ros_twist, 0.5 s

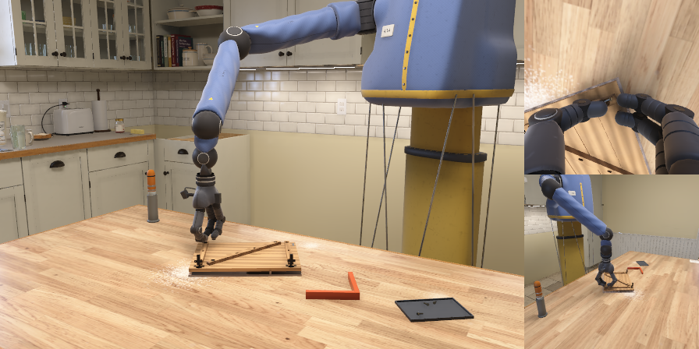R 856 -119 42, 0 0 -100, -82 -57 0, 12, tips 0 -18 159, 15 17 160, -15 16 160. Base. Camera 1483 1174 523, -53 -83 -19, -84 54 0

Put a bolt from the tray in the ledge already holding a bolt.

twist: {linear: {x: -0.016, y: 0.018, z: 0.058}, angular: {x: 0.00, y: 0.00, z: 0.00}}
gripper: {position: 0.011}
thumb: {thumb_x: 0.000, thumb_y: 0.000, thumb_z: 0.000}
index: {index_x: 0.000, index_y: 0.000, index_z: 0.000}
middle: {middle_x: 0.000, middle_y: 0.000, middle_z: 0.000}
cmd_vel: {linear: {x: 0.000, y: 0.000}, angular: {z: 0.000}}
